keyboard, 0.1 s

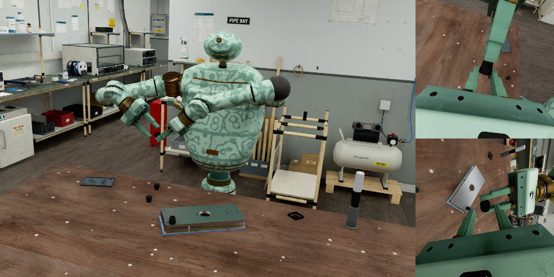R -194 407 1428, 74 63 -23, 60 -78 -18, 43. L -159 432 1417, -71 68 20, 28 0 96, 26. Base. Camera 1515, 2 29 96, 100 -5 0

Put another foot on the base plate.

R> d4 f3 s2 z5 L> x6
